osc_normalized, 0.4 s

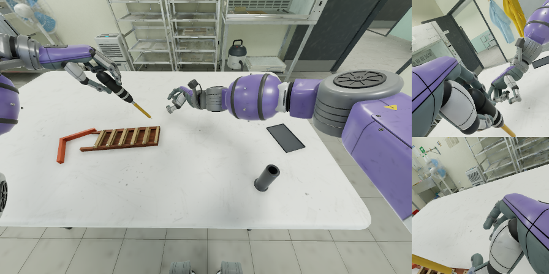R 630 154 905, -10 87 -48, 99 11 0, 28, tips 16 17 107, 16 77 107, 6 43 74, -10 40 66. L 558 271 1029, 18 -41 -89, -53 72 -44, 22, tips 16 -25 124, 25 -62 125, 7 -61 125, -10 -43 56. Base. Head 0 50. Camera 183 0 1236, 64 0 -77, 0 -100 0

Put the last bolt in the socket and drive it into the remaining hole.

[0.003, 0.002, -0.002, -0.007, -0.007, 0.004, 0.40, 0.000, 0.000, 0.000, 0.000, 0.000, 0.000, 0.000, 0.000, 0.000, 0.000, 0.000, 0.000, 0.125, 0.263, -0.276, -0.012, 0.001, -0.005, 0.86, 0.000, 0.000, 0.000, 0.000, 0.000, 0.000, 0.000, 0.000, 0.000, 0.000, 0.000, 0.000, 0.000, 0.000, 0.000, 0.000, 0.000]
